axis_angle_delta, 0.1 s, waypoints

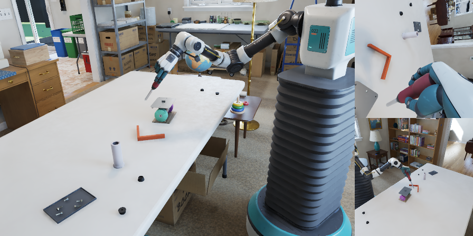R 557 -514 252, 27 -54 -80, 84 54 -8, 23, tips 16 31 124, 24 68 125, 7 69 125, -10 43 56, -22 42 51. Base. Camera 1283 646 682, -52 -74 -43, -80 59 -4

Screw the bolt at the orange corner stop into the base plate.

position: -0.4 -0.5 0.8; rotation: 0.46 -0.08 -0.88 7.3; gripper: 0.8; thumb: 0.1 1.8 -0.6; index: -0.1 -0.8 -0.2; middle: 0.0 -1.1 -0.4; ring: 0.0 0.0 0.0; little: 0.0 0.0 0.0
base: 0.0 0.0 0.0
